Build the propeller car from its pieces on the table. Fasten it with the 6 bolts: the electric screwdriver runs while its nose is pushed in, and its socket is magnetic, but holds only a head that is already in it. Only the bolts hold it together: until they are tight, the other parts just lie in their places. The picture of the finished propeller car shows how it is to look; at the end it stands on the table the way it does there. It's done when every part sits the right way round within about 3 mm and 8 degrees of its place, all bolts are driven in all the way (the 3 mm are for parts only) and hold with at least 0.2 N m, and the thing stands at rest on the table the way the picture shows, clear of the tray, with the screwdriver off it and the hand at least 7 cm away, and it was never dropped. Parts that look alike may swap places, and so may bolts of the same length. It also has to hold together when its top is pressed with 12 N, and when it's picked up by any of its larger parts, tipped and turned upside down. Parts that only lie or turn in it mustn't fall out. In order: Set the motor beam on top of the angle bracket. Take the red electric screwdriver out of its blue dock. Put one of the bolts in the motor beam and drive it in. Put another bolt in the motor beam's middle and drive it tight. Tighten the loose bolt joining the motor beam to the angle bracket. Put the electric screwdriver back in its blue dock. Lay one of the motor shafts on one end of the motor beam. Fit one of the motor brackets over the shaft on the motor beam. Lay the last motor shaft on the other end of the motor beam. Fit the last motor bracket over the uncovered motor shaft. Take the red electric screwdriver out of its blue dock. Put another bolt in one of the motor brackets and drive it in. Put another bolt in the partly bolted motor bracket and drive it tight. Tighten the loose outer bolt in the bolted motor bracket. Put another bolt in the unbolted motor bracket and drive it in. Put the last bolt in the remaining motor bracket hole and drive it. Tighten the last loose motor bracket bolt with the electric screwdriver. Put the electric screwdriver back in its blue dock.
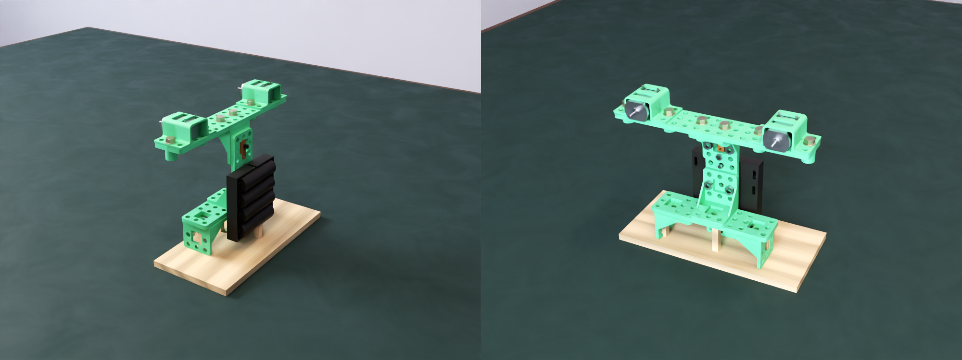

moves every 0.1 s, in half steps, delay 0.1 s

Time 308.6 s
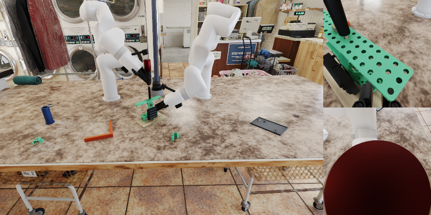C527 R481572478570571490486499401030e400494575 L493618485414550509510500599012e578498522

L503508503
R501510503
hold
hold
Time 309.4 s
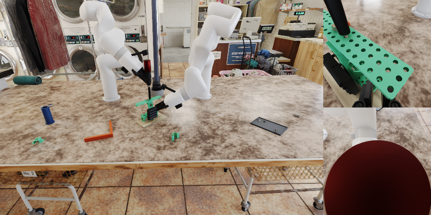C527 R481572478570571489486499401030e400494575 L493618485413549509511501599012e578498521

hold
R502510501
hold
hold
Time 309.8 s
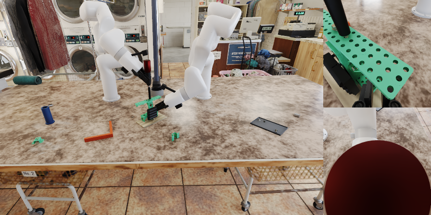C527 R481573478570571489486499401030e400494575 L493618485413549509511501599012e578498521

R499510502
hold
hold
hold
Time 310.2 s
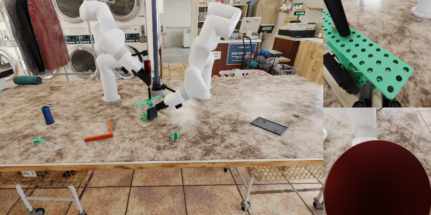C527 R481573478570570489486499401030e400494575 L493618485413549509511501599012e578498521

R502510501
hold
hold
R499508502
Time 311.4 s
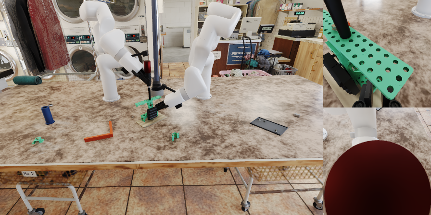C527 R481573478570570489486499401030e400494575 L493618485413549509511501599012e578498521

hold
hold
hold
hold
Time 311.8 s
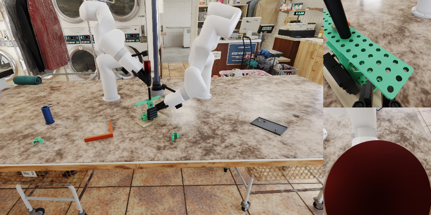C527 R481573478570570489486499401030e400494575 L494618485413549509511501599012e578498521

hold
hold
hold
hold
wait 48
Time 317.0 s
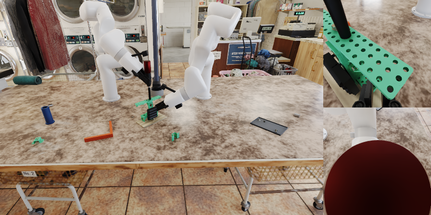C527 R481573478570570489486499401030e400494575 L494618485413549509511501599012e578498521

hold
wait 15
R500502500
R501496498502500501500
R501492498
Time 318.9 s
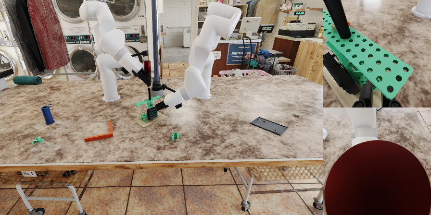C527 R481573478570571490486499401030e400494575 L494618485413549509511501599012e578498521

R500490500
R500484500
R499480497
R497480497
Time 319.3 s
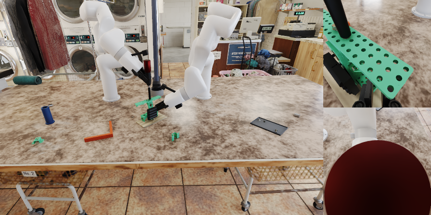C527 R481571478570571490486499401030e400494576 L493618485413549509511501599012e578498521

R494486495
R486488487
R482496483
R484502486
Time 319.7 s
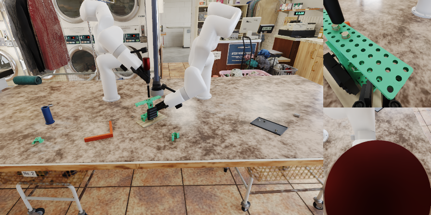C527 R479569476570571490486500401030e400494575 L494618485413549509511501599012e578498521

R492504494
R496502498
hold
hold
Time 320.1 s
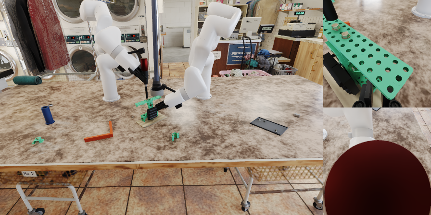C527 R478570475570571490486500401030e400494575 L494618485413549509511501599012e578498521

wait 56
R500502500
R501506498
R501510498
R500508500
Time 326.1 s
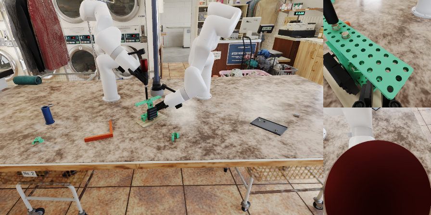C527 R478571475570571490486500401030e401494574 L494618485413549509511501599012e578498521

R500506500
R500508500
R500512500
hold
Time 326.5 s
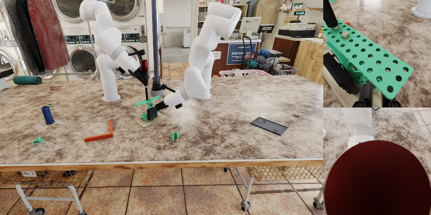C527 R478571475570571490486499401030e401494574 L494618485413549509511501599012e578498521

hold
R500510504
hold
R502512505
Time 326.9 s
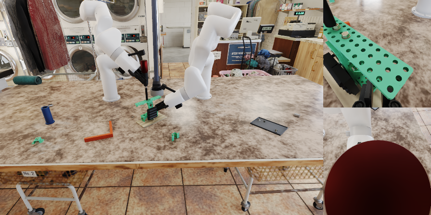C527 R478572474570571489486499401030e401494573 L494618485413549509511501599012e578498521

hold
R502512505
R500512504
hold
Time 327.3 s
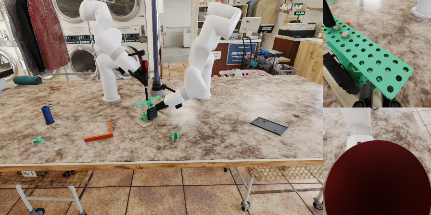C527 R478572474570571489486498401030e401494573 L494618485413549509511501599012e578498521

hold
R502514505
hold
hold
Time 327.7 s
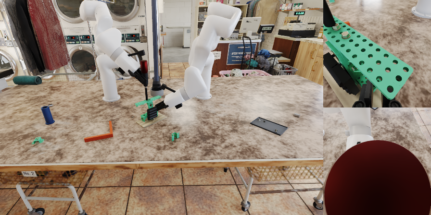C527 R478572474570571489486498401029e401493573 L494618485413549509511501599012e578498521

hold
R501512503
hold
hold
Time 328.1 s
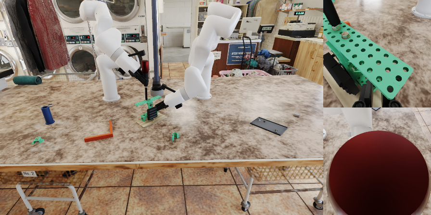C527 R478572475571570490486500401030e401493573 L494618485413549509511501599012e578498521

hold
hold
hold
hold
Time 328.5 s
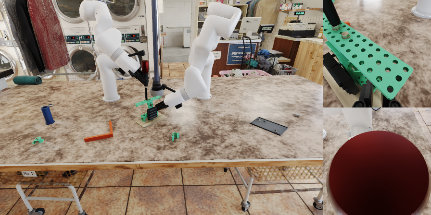C527 R478572475571570490486500401029e401493573 L494618485413549509511501599012e578498521

hold
R497512501
R497514497
R495512498
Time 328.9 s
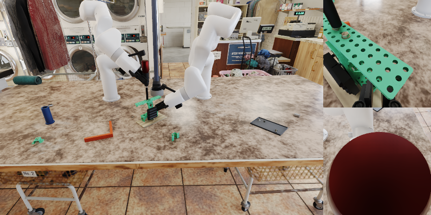C527 R478573475571570490487500401029e401493573 L494618485413549509511501599012e578498521

R497510501
Re513500506
hold
hold
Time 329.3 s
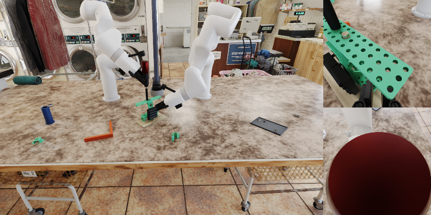C527 R478573475571570490486500401029e402493573 L493618485413549509511501599012e578498521

hold
hold
hold
hold
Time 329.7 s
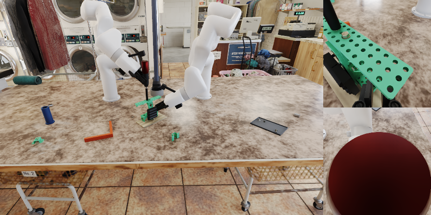C527 R478573475571570490486500401029e402493573 L494618485413549509511501599012e578498521

hold
hold
hold
hold
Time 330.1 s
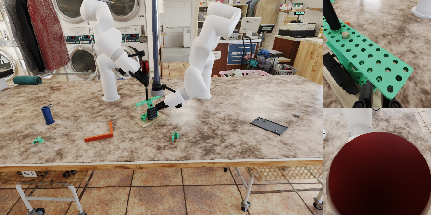C527 R478573475571570490486500401029e402493573 L493618485413549509511501599012e578498521

hold
hold
hold
hold
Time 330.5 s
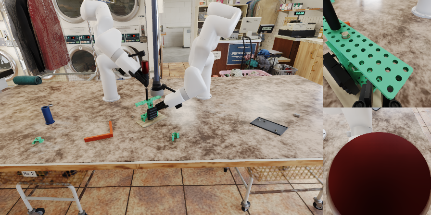C527 R478573475571570490486500401029e402493573 L493618485413549509511501599012e578498521

hold
hold
hold
hold
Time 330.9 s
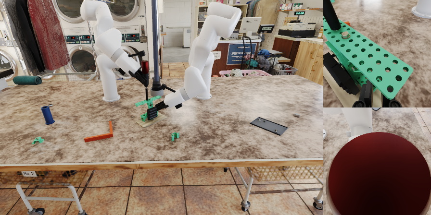C527 R478573475571570490486500401029e402493573 L493618485413549509511501599012e578498521

hold
hold
hold
hold
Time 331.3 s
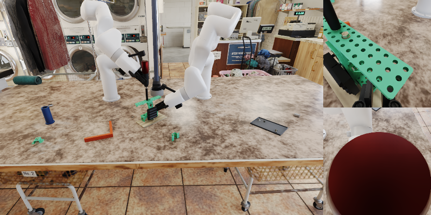C527 R478573475571570490486500401029e402493573 L493618485413549509511501599012e578498521

hold
hold
hold
hold
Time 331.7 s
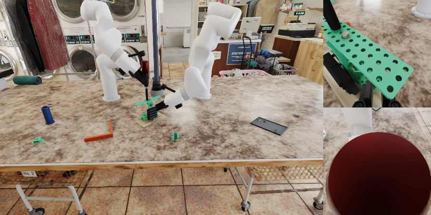C527 R478573475571570490486500401029e402493573 L493618485413549509511501599012e578498521

hold
hold
hold
hold
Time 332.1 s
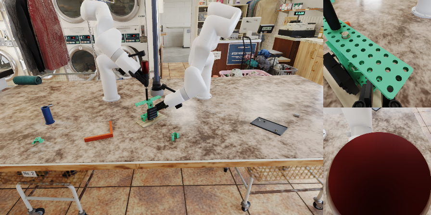C527 R478573475571570490486500401029e402493573 L493618485413549509511501599012e578498521

hold
hold
hold
hold
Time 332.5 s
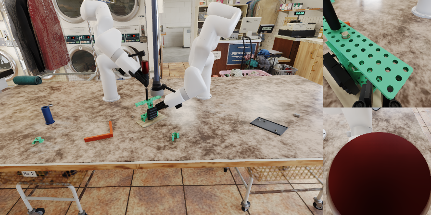C527 R478573475571570490486500401029e402493573 L493618485413549509511501599012e578498521

hold
hold
hold
hold
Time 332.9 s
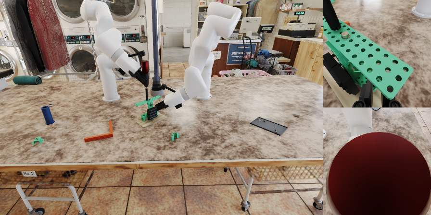C527 R478573475571570490486500401029e402493573 L493618485413549509511501599012e578498521

hold
hold
hold
hold
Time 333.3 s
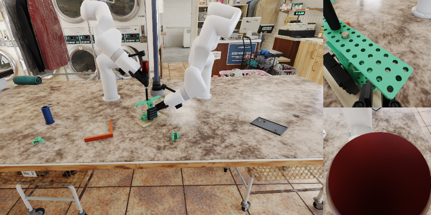C527 R478573475571570490486500401029e402493573 L493618485413549509511501599012e578498521

hold
hold
hold
hold
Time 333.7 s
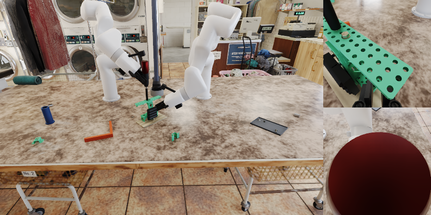C527 R478573475571570490486500401029e402493573 L493618485413549509511501599012e578498521

hold
hold
hold
hold
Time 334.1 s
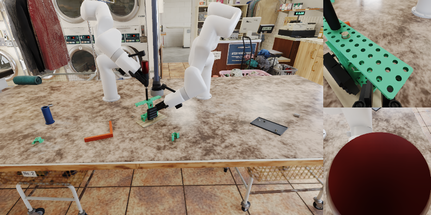C527 R478573475571570490486500401029e402493573 L493618485413549509511501599012e578498521

hold
hold
hold
hold
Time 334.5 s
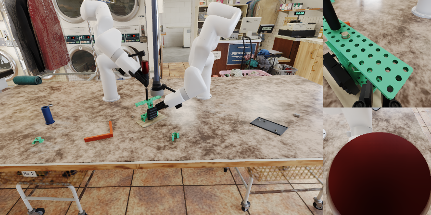C527 R478573475571570490486500401029e402493573 L493618485413549509511501599012e578498521

hold
hold
hold
hold
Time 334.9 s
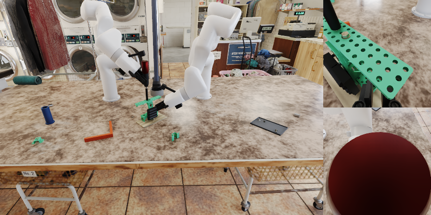C527 R478573475571570490486500401029e402493573 L493618485413549509511501599012e578498521

hold
hold
hold
hold
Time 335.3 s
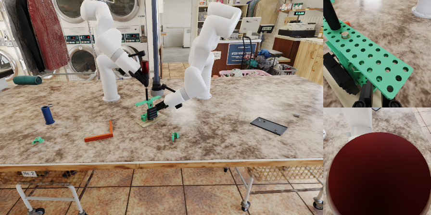C527 R478573475571570490486500401029e402493573 L493618485413549509511501599012e578498521

hold
hold
hold
hold
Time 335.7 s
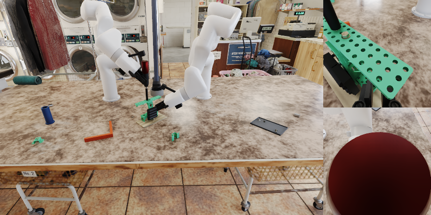C527 R478573475571570490486500401029e402493573 L493618485413549509511501599012e578498521

hold
hold
hold
hold
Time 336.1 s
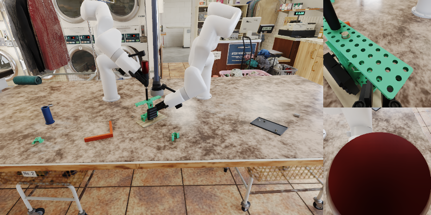C527 R478573475571570490486500401029e402493573 L493618485413549509511501599012e578498521

hold
hold
hold
hold
